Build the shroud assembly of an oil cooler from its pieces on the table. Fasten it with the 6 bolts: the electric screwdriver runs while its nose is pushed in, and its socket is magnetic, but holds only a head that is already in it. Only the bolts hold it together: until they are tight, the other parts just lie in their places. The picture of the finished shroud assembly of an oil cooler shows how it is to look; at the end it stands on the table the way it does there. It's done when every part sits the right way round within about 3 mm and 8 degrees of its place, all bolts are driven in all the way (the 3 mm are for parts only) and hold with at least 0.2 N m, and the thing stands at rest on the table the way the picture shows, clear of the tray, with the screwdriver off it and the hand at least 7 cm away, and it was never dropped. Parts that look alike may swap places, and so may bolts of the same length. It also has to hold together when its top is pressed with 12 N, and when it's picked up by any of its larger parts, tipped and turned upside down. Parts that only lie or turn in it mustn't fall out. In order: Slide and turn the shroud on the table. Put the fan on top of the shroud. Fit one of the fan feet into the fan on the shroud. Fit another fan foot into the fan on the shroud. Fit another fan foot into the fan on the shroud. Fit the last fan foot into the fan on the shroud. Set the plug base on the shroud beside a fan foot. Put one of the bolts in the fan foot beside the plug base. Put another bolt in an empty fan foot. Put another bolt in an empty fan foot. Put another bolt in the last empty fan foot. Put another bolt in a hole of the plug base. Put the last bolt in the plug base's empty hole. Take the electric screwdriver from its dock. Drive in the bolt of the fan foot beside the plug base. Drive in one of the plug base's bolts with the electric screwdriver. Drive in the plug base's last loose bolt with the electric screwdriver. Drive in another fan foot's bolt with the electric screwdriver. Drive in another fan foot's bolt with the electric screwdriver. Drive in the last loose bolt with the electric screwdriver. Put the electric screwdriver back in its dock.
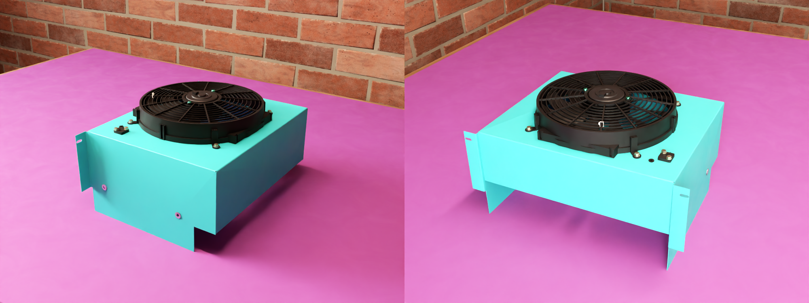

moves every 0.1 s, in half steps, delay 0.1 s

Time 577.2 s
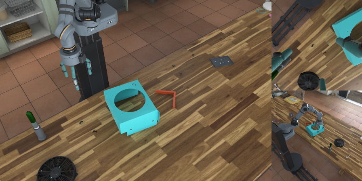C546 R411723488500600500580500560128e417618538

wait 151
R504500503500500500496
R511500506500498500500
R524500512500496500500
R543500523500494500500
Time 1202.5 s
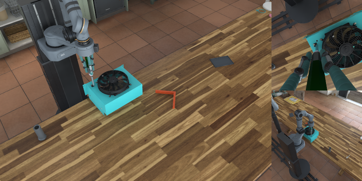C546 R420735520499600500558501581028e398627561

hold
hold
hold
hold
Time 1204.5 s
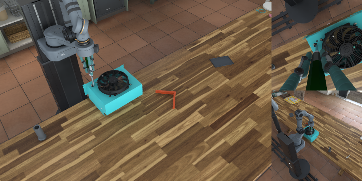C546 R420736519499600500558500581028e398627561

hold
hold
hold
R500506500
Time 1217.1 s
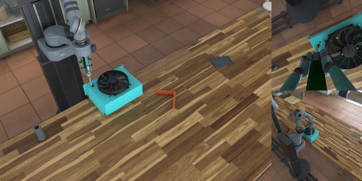C546 R417736520500600499558501581028e399627564

hold
hold
hold
R500506498
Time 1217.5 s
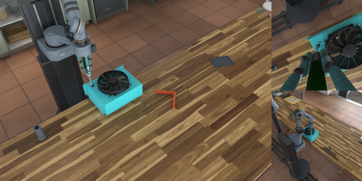C546 R417736520500600499558501581028e399627564

hold
hold
hold
hold
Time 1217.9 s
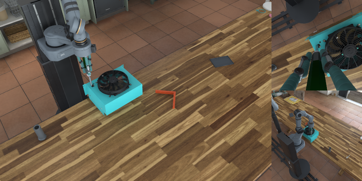C546 R417736520500600499558501581028e399627564

hold
hold
R500506500
hold
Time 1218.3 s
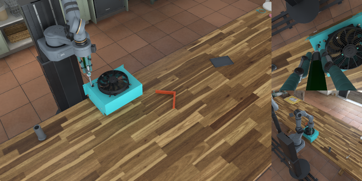C546 R417736520500600499558501581028e399627564

hold
hold
hold
hold
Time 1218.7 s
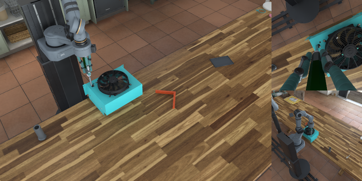C546 R417737520500600499558501581028e399627564

hold
R500506500
hold
hold
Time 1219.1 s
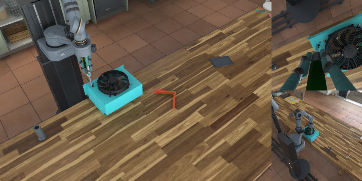C546 R417737520500600499557501582028e399627564

hold
hold
hold
hold
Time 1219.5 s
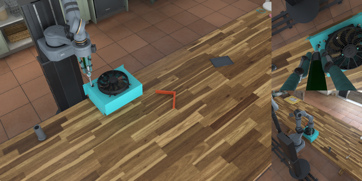C546 R417737520500600499558501581028e399627564

hold
hold
hold
hold
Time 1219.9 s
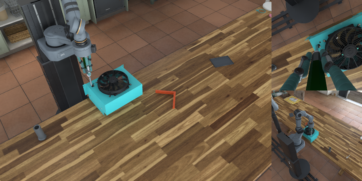C546 R417737520500600499558501581028e399627564

hold
hold
hold
hold
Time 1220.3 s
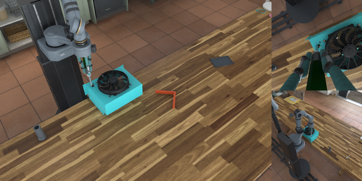C546 R417737520500600499558501581028e399627564

hold
hold
hold
hold
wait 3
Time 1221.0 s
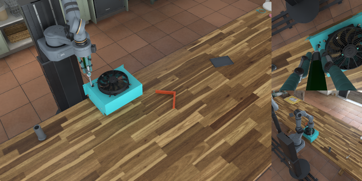C546 R417737520500600499558501581028e399627564

hold
hold
hold
hold
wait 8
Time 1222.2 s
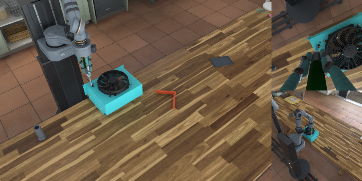C546 R417737520500600499558501581028e399627564

hold
hold
hold
hold
hold
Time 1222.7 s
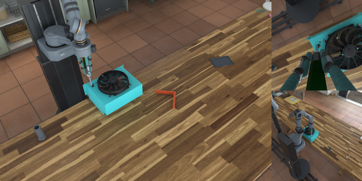C546 R417737520500600499558501581028e399627564

hold
hold
hold
hold
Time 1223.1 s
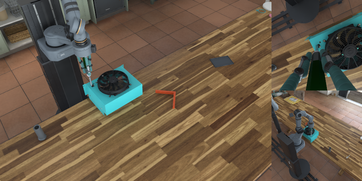C546 R417737520500600499558501581028e399627564

hold
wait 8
R500504500
R500500500
R500496500e507500505
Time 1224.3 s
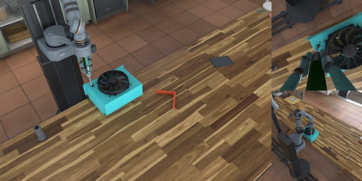C546 R417737520500600499558501581028e399627564

R500494500
R502488500
R506472503e503500521
R516448511500498498500
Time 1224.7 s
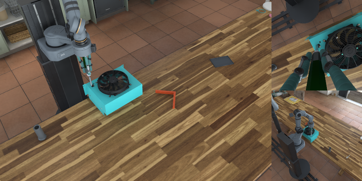C546 R417735520500600499558501581028e400627565

R533440524500494500500
R556460542500486502500
R574484555500480500500
R579496560500480500500
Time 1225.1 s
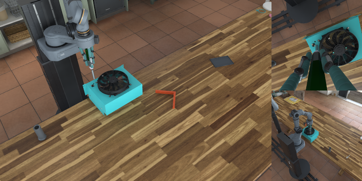C546 R424725525500600499554501584028e400627573

R580496558500482498500
R580496558502482498500
R578498557502480498500
R574504557500480498500
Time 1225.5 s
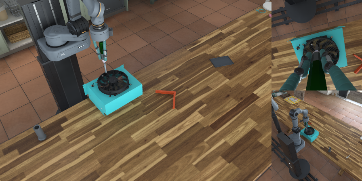C546 R442724538499600499541501591028e404627577

R563510549501484496500
R540520531
R518526511
R504520501
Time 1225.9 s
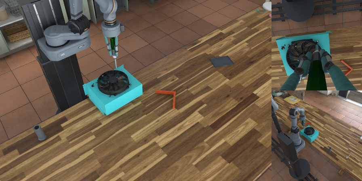C546 R455727548500600499531501595028e411627578

R500510498
hold
R498500500
hold
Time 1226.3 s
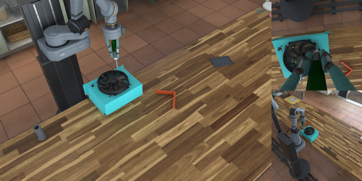C546 R456730548501600499531500595028e412628577

hold
hold
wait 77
R500500500500506502500
R498500502500516502500
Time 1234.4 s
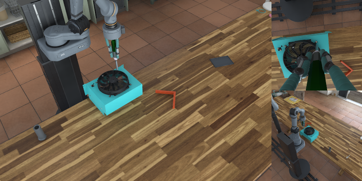C546 R455730548501600499531500595028e412628577

R497502504500526500500
R495502503500536500500
R495502505500544500500
R495504505500548500500e502504514
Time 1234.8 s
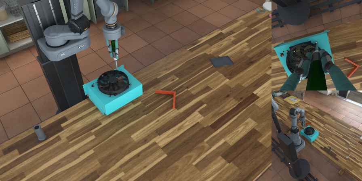C546 R455731549500600499548501587028e413628577

R495506505500548500500
R495506507500538500500
R495506503498518500500
R496506501500504500500
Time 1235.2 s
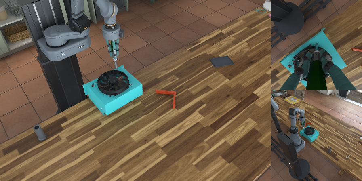C546 R454733550500600499575500566028e413628580

R500504502
R500502500
hold
hold
